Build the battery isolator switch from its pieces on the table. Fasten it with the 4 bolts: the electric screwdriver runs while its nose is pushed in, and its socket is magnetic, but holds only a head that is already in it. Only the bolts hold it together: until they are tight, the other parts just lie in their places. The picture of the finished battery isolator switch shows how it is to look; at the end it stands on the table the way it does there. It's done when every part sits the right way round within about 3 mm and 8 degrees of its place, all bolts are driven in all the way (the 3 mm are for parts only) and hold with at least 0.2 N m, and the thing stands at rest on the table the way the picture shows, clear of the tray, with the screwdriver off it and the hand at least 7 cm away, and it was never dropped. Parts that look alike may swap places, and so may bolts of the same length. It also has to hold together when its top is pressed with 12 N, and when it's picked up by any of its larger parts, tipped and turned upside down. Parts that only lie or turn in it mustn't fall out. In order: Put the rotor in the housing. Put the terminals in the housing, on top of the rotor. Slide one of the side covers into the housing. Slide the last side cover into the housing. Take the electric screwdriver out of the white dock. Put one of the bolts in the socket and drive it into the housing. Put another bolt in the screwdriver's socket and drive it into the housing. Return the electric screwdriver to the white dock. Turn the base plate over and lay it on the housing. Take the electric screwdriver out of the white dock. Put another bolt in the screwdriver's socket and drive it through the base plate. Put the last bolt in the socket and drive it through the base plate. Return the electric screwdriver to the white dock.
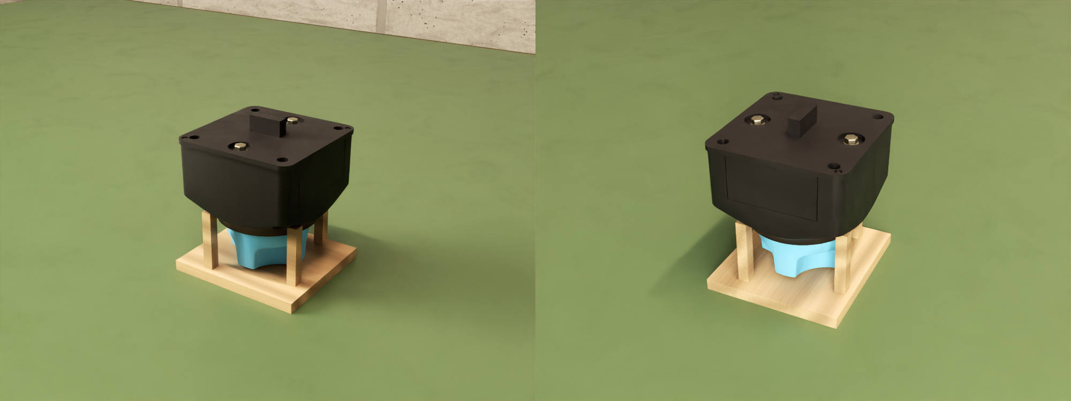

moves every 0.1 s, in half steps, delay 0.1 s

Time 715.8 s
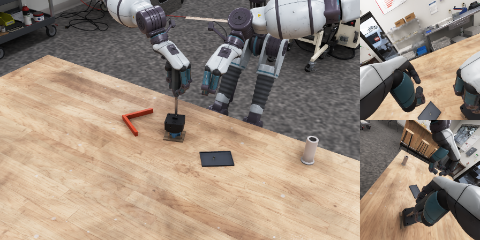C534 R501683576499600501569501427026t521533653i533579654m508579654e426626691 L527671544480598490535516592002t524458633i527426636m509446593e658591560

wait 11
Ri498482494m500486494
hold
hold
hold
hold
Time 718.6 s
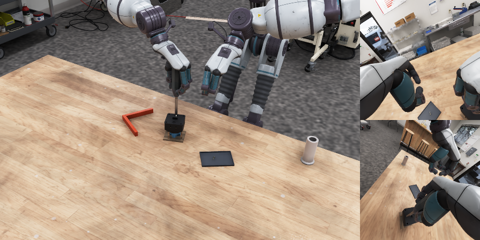C534 R501683576499600501569501427026t521533653i534578654m509579654e426626691 L527671544480598490535516592002t524458633i527426636m509446593e658591560

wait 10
R500498500
R500504500
R500510500
R500516500
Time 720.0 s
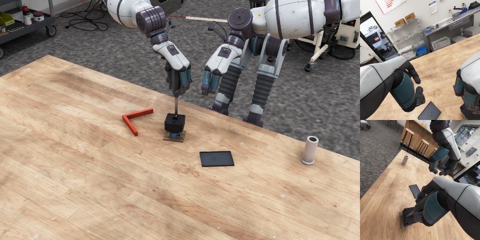C534 R501684576499600501569501427026t521533653i534578654m509578654e426626691 L527671544480598490535516592002t524458633i527426636m509446593e658591560

R500518500
R500518500
R498516500i497482494
R498518502
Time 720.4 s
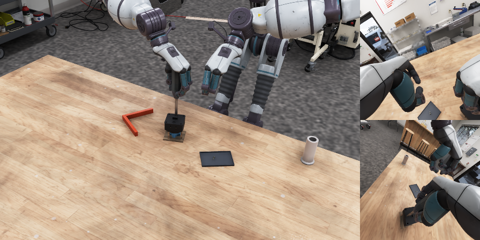C534 R502685576499600501569501427025t521533653i534578654m509578654e426627691 L527671544480598490535516592002t524458633i527426636m509446593e658591560

hold
R500520502
R498522500
R498522500t504534488i497485495m499486494
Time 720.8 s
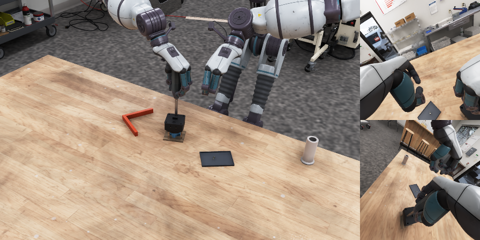C534 R501685576499600501569501427025t521533653i534578654m509578654e426627691 L527671544480598490535516592002t524458633i527426636m509446593e658591560

R498524500
R500526502
Ri498484495
R498528502
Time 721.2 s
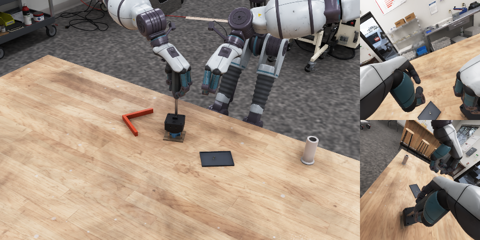C534 R502686576499600501569501427025t521533653i533578654m508578654e426628691 L527671544480598490535516592002t524458633i527426636m509446593e658591560

hold
R498530500
R498530500
R498532502 L498502496
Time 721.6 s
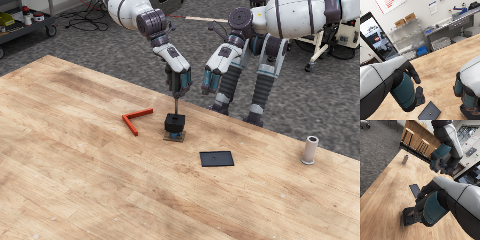C534 R502686576499600500569501427025t521533653i534578654m508578654e426628691 L527671545480598490535517592002t524458633i527426636m509446593e658591560

R496534502
hold
R498534502
hold
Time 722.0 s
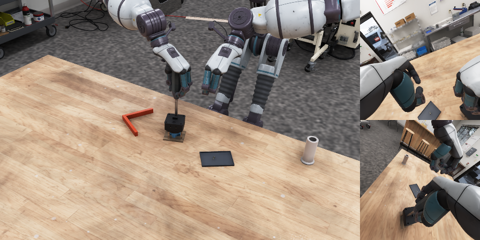C534 R502686576499600500569501427025t521533653i534578654m508578654e426628691 L527671545480598490535517592002t524458633i527426636m509446593e658591560

R498534500
hold
hold
R498534502
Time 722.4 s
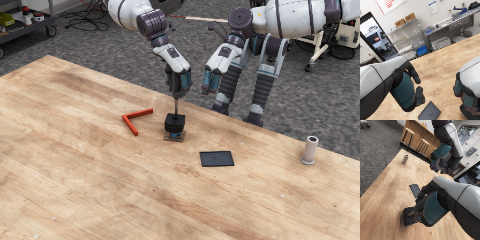C534 R502686576499600501569501427025t521533653i534578654m508578653e426628690 L527671545480598490535517592002t524458633i527426636m509446593e658591560

hold
hold
hold
hold
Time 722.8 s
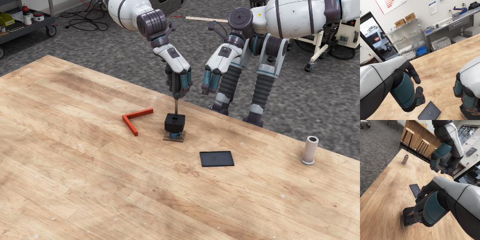C534 R502686576499600501569501427025t521533653i534578654m508578653e426628690 L527671545480598490535517592002t524458633i527426636m509446593e658591560

hold
hold
hold
hold
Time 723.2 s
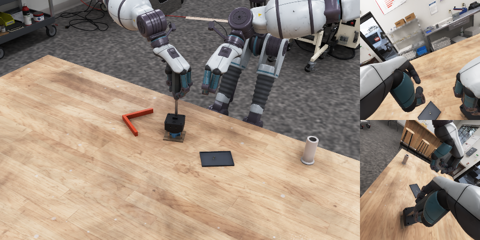C534 R502687576499600501569501427025t521533653i534578654m508578653e426628690 L527671545480598490535517592002t524458633i527426636m509446593e658591560

Rt509533489
hold
Rt512532490i497488496
hold
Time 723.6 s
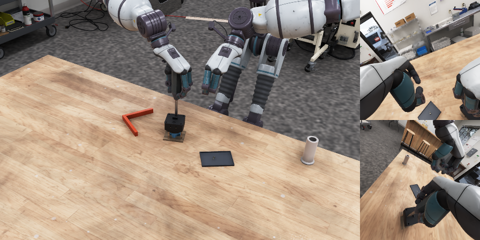C534 R502687576499600500569501428024t514534652i535575654m508580654e426628691 L527671545480597490535517592002t524458633i527426636m509446593e658591560

Rm500484494
hold
hold
hold
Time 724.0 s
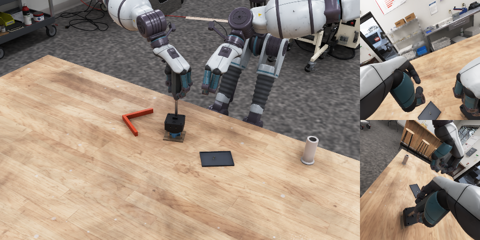C534 R502687576499600500569501427024t515534652i535576654m509580654e426628691 L527671544480598490535517592002t524458633i527426636m509446593e658591560

hold
hold
hold
hold
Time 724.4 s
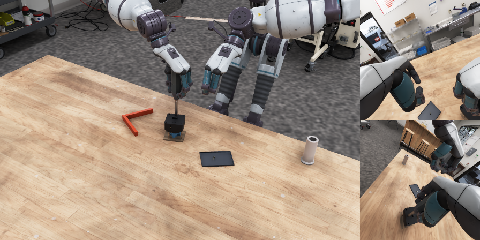C534 R502687576499600500569501427024t515534652i535576654m509580654e426628691 L527671544480598490535517592002t524458633i527426636m509446593e658591560

hold
hold
hold
hold
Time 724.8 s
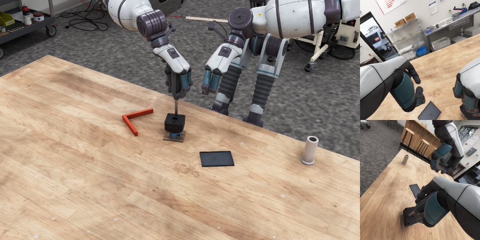C534 R502687576499600500569501427024t515534652i535576654m509580654e426628691 L527671544480598490535517592002t524458633i527426636m509446593e658591560

hold
hold
hold
hold
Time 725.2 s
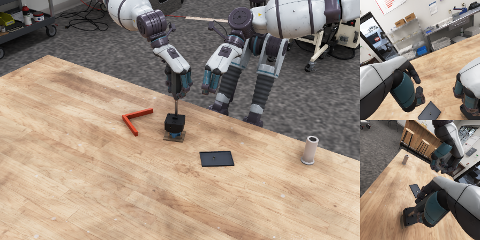C534 R502687576499600500569501427024t515534652i535576654m509580654e426628691 L527671544480598490535517592002t524458633i527426636m509446593e658591560

hold
hold
hold
hold
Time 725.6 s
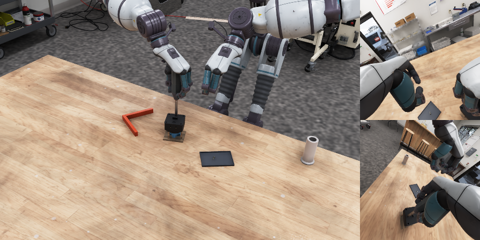C534 R502687576499600500569501427024t515534652i535576654m509580654e426628691 L527671544480597490535517592002t524458633i527426636m509446593e658591560

hold
hold
hold
hold
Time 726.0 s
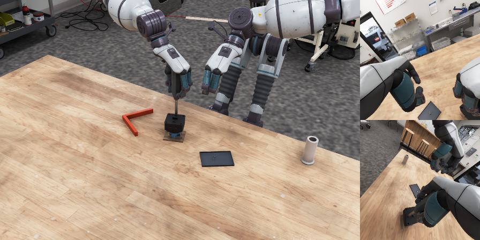C534 R502687576499600500569501427024t515534652i535576654m509580654e426628691 L527671544480597490535517592002t524458633i527426636m509446593e658591560

hold
hold
hold
hold
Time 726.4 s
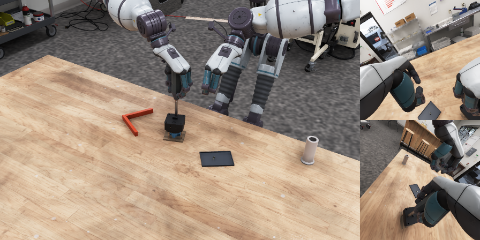C534 R502687576499600500569501427024t515534652i535576654m509580654e426628691 L527671544480597490535517592002t524458633i527426636m509446593e658591560

hold
hold
hold
hold
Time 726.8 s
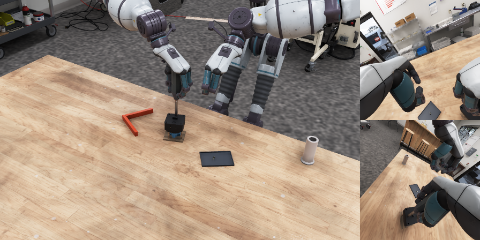C534 R502687576499600500569501427024t515534652i535576654m509580654e426628691 L527671544480597490535517592002t524458633i527426636m509446593e658591560

hold
hold
hold
hold
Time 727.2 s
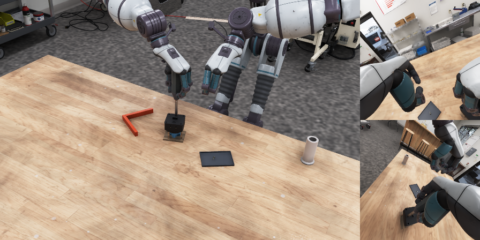C534 R502687576499600500569501427024t515534652i535576654m509580654e426628691 L527671544480597490535517592002t524458633i527426636m509446593e658591560

hold
hold
hold
hold
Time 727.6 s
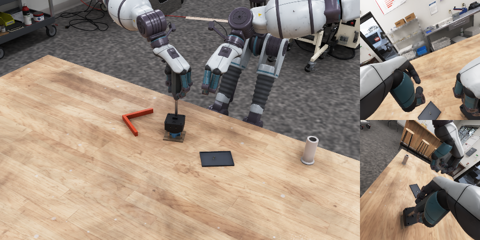C534 R502687576499600500569501427024t515534652i535576654m509580654e426628691 L527671544480597490535517592002t524458633i527426636m509446593e658591560

hold
hold
hold
hold
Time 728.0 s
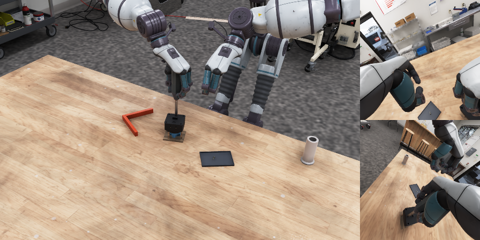C534 R502687576499600500569501427024t515534652i535576654m509580654e426628691 L527671544480597490535517592002t524458633i527426636m509446593e658591560

hold
hold
hold
hold
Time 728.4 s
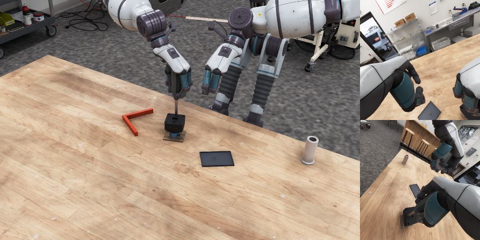C534 R502687576499600500569501427024t515534652i535576654m509580654e426628691 L527671544480598490535517592002t524458633i527426636m509446593e658591560

hold
hold
hold
hold
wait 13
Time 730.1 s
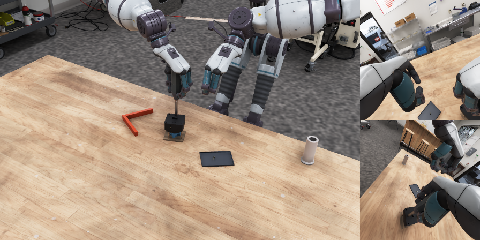C534 R502687576499600500569501427024t515534652i535576654m509580654e426628691 L527671544480597490535517592002t524458633i527426636m509446593e658591560

hold
hold
hold
hold
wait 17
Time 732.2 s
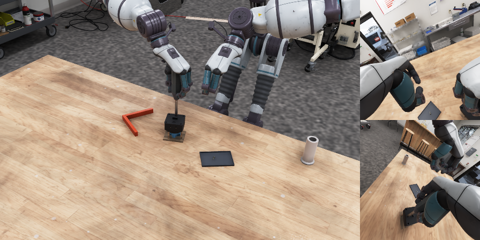C534 R502687576499600500569501427024t515534652i535576654m509580654e426628691 L527671544480598490535517592002t524458633i527426636m509446593e658591560

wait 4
R496526502
R498522502
R498512502e496498498
R498504502
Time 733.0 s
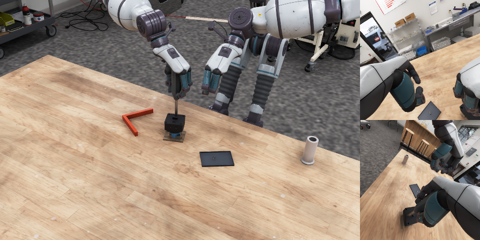C534 R502687576499600500569501427024t515534652i535576654m509580654e426628691 L527671544480598490535517592002t524458633i527426636m509446593e658591560

R498500500
R498496500
hold
hold
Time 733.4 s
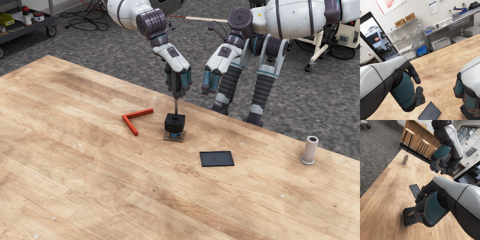C534 R502685576499600501569501427025t516533652i535577654m509580654e425627690 L527671544480598490535517592002t524458633i527426636m509446593e659592560

hold
hold
hold
hold
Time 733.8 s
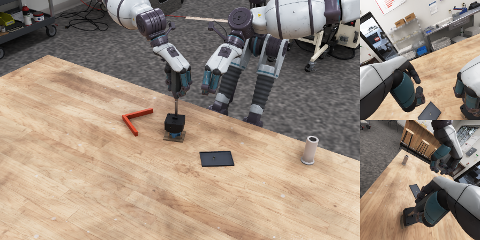C534 R502685576499600501569501427025t516534652i535577654m509580654e425627691 L527671544480598490535516592002t524458633i527426636m509446593e659592560

hold
hold
hold
hold
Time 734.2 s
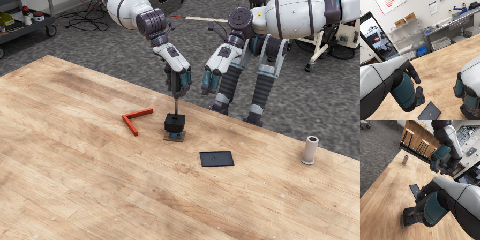C534 R502685576499600501569501427025t516534652i535577654m509580654e425627691 L527671544480598490535516592002t524458633i527426636m509446593e659592560

hold
hold
hold
Rt507533489
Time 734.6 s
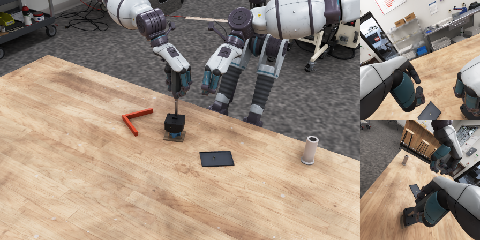C534 R502686576499600501569501427025t516534652i535577654m509580654e425627691 L527671544480598490535516592002t524458633i527426636m509446593e659592560

hold
hold
hold
Rt506532490
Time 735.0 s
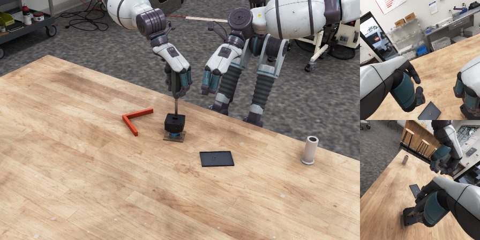C534 R502686576499600501569501427025t516534652i535577654m509580654e425627691 L527671544480598490535516592002t524458633i527426636m509446593e659592560

hold
hold
R500506500
R500510502
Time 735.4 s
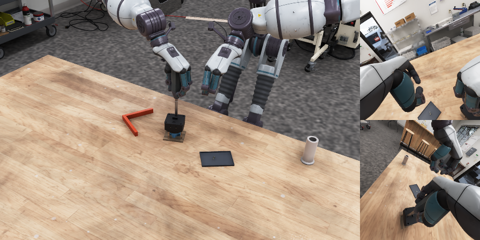C534 R502686576499600501569501427025t516534652i535577654m509580654e425627691 L527671544480598490535516592002t524458633i527426636m509446593e659592560

R500516502
R498522502
R498524500t509532490
R496528500t514532490i497489496m499482493
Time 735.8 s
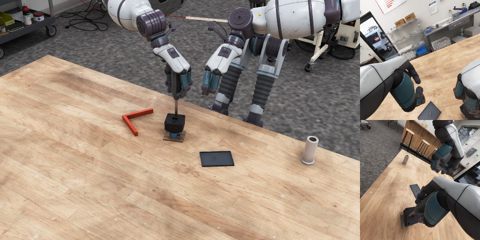C534 R502687577499600500569501428023t510534652i535574653m509581654e426628691 L527671544480598490535516592002t524458633i527426636m509446593e659592560

R496528498i497489496m499483493
Rm499483494
hold
hold
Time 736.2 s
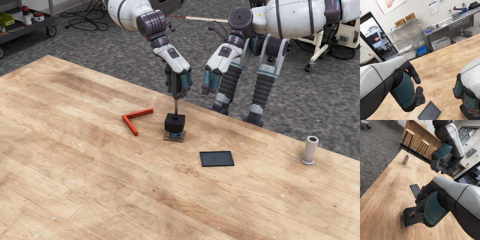C534 R502687576499600500569501428024t513534652i535575653m509580654e426628691 L527671545480598490535517592002t524458633i527426636m509446593e659592560

hold
hold
hold
hold
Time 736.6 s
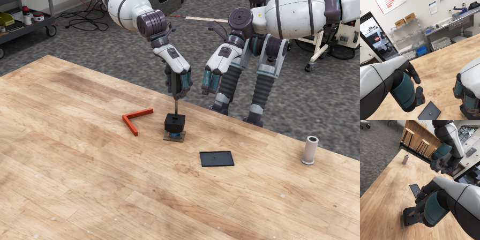C534 R502687576499600500569501427024t513534652i535576654m509580654e426628690 L527671545480598490535517592002t524458633i527426636m509446593e659592560

hold
hold
hold
hold
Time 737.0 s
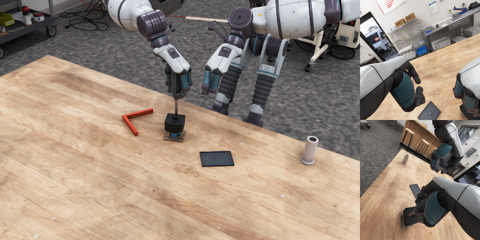C534 R502687576499600500569501427024t513534652i535576654m509580654e426628690 L527671545480598490535517592002t524458633i527426636m509446593e659592560

hold
hold
hold
hold
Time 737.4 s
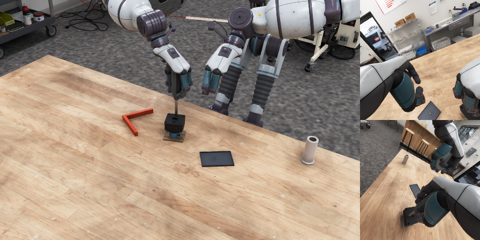C534 R502687576499600500569501427024t513534652i535576654m509580654e426628690 L527671544480598490535517592002t524458633i527426636m509446593e659592560

hold
hold
hold
hold
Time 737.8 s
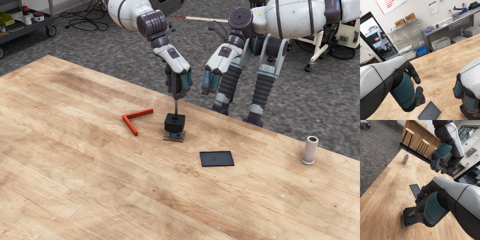C534 R502687576499600500569501427024t513534652i535576654m509580654e426628690 L527671544480598490535517592002t524458633i527426636m509446593e659592560

hold
hold
hold
hold
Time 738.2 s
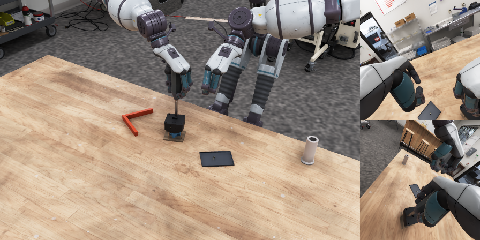C534 R502687576499600500569501427024t513534652i535576654m509580654e426628690 L527671544480598490535517592002t524458633i527426636m509446593e659592560

hold
hold
hold
hold
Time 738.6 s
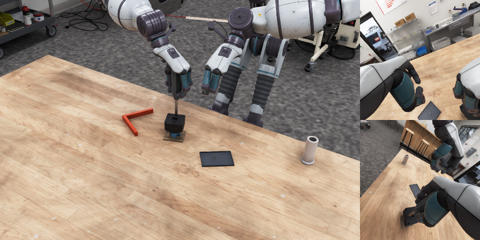C534 R502687576499600500569501427024t513534652i535576654m509580654e426628690 L527671544480598490535517592002t524458633i527426636m509446593e659592560

hold
hold
hold
hold
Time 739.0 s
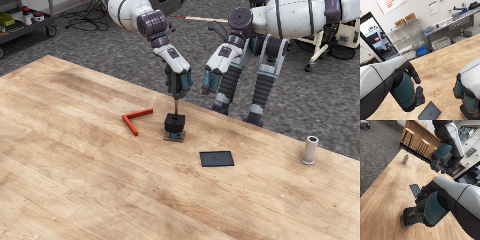C534 R502687576499600500569501427024t513534652i535576654m509580654e426628690 L527671544480598490535517592002t524458633i527426636m509446593e659592560

hold
hold
hold
hold
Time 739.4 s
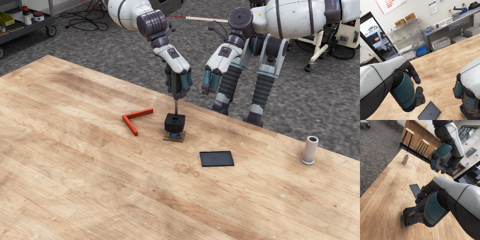C534 R502687576499600500569501427024t514534652i535576654m509580654e426628690 L527671544480598490535517592002t524458633i527426636m509446593e659592560

hold
hold
hold
hold
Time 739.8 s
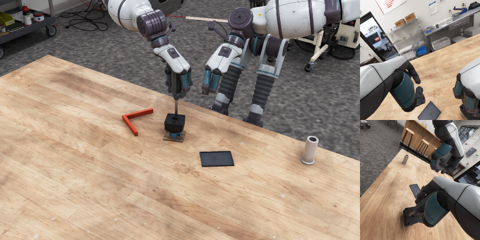C534 R502687576499600500569501427024t514534652i535576654m509580654e426628690 L527671544480597490535517592002t524458633i527426636m509446593e659592560

hold
hold
hold
hold
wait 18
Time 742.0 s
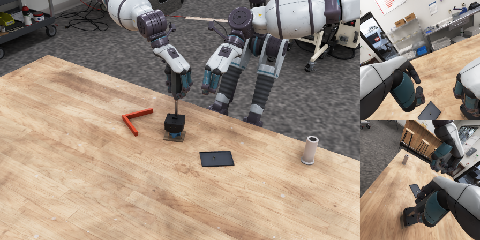C534 R502687576499600500569501427024t514534652i535576654m509580654e426628690 L527671544480597490535517592002t524458633i527426636m509446593e659592560

hold
hold
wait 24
R496524500
R496518500
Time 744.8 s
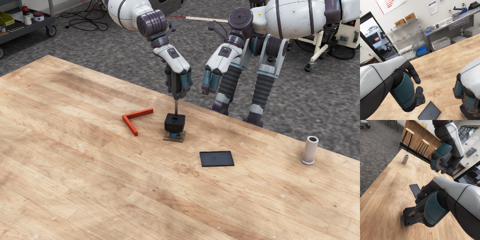C534 R502687576499600500569501427024t514534652i535576654m509580654e426628690 L527671544480597490535517592002t524458633i527426636m509446593e659592560

R498510500
R498502500
R498498500
R500494502
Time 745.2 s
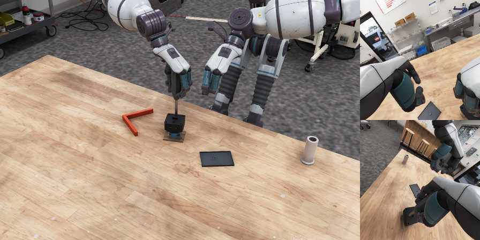C534 R502687576499600501569501427025t515534652i535576654m509580654e426628691 L527671544480598490535516592002t524458633i527426636m509446593e659592560

R500498502
hold
hold
hold
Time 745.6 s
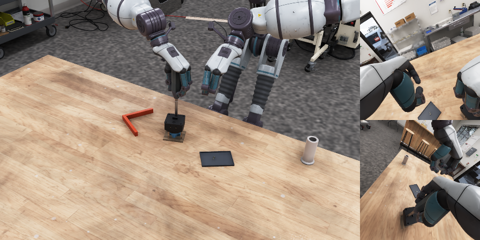C534 R502685576499600501569501427025t516534652i535577654m509580654e425628691 L527671544480598490535516592002t524458633i527426636m509446593e659592560

Rt507532489
hold
R500504502
R502510502
